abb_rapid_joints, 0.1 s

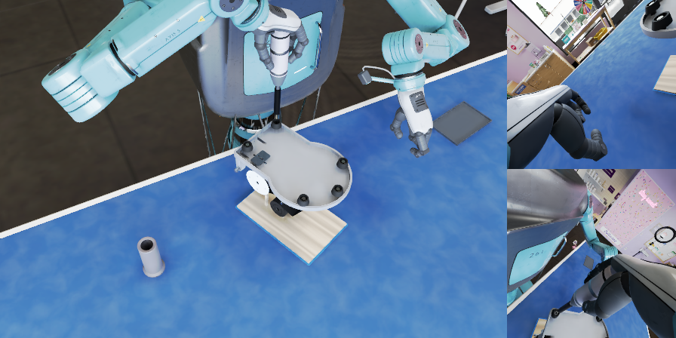R joints 100 51 -55 131 120 -77 -2, 303 -103 374, -4 4 -100, 1 100 4, 27, tips 7 28 123, 25 68 125, 6 71 125. L joints 46 36 -47 133 24 -103 59, 448 155 143, 0 0 -100, -100 0 0, 21, tips 17 -22 106, 17 -72 108, 7 -43 74. Torso joints 270. Base. Camera 963 -477 980, -56 28 -78, 44 90 0
T_ROB_R: MoveAbsJ [100.3,50.6,-54.5,131.0,120.2,-76.7,-1.6], vmax, fine, tool0;
T_ROB_R: g_MoveTo 26.7;
T_ROB_R: Set_thumb [7.0,27.8,123.4];
T_ROB_R: Set_index [25.1,68.3,125.1];
T_ROB_R: Set_middle [6.5,70.7,125.3];
T_ROB_L: MoveAbsJ [46.0,36.2,-47.3,133.0,24.0,-103.5,59.4], vmax, fine, tool0;
T_ROB_L: g_MoveTo 21.2;
T_ROB_L: Set_thumb [16.6,-21.7,106.4];
T_ROB_L: Set_index [16.8,-72.3,107.9];
T_ROB_L: Set_middle [6.5,-43.4,74.3];
Set_torso [270.0];
Set_base [0.0,0.0,0.0];

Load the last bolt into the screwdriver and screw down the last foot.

T_ROB_R: MoveAbsJ [99.8,51.1,-55.3,131.7,119.5,-75.8,-2.0], vmax, fine, tool0;
T_ROB_R: g_MoveTo 11.8;
T_ROB_R: Set_thumb [10.8,44.6,118.6];
T_ROB_R: Set_index [23.9,61.3,123.4];
T_ROB_R: Set_middle [6.0,61.6,122.1];
T_ROB_L: MoveAbsJ [46.0,36.2,-47.3,133.1,24.2,-103.6,59.4], vmax, fine, tool0;
T_ROB_L: g_MoveTo 21.0;
T_ROB_L: Set_thumb [16.2,-21.5,106.4];
T_ROB_L: Set_index [16.2,-71.6,107.1];
T_ROB_L: Set_middle [5.7,-43.4,74.6];
